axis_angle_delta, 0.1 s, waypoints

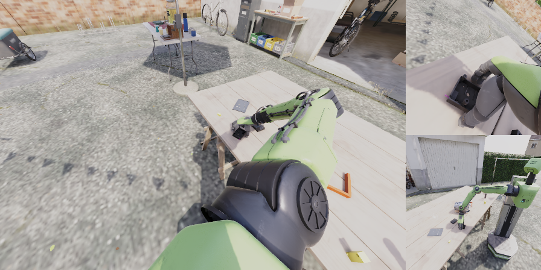R 303 -632 20, 0 3 -100, 100 5 0, 78, tips 15 0 125, 23 93 126, 7 93 125, -10 41 66. Base. Head -48 50. Camera 101 -58 663, 43 -48 -77, -74 -67 0

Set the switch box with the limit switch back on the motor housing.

position: 0.1 0.0 -0.5; rotation: -0.94 -0.25 -0.23 1.4; gripper: 7.8; thumb: -0.1 0.0 0.0; index: 0.0 0.0 0.0; middle: 0.0 0.0 0.0; ring: 0.0 0.0 0.0
base: 0.0 0.0 0.0
head: 0.9 0.4
